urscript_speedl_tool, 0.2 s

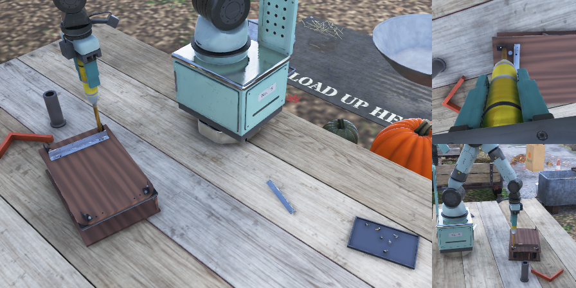R -324 623 969, 1 100 1, 68 0 -73, 34. Camera 871, -1 66 75, 100 1 0

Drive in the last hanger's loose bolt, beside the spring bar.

speedl(in_tool([0.002, -0.001, -0.001, 0.00, 0.00, 0.00]), a=5)
rq_move(255)
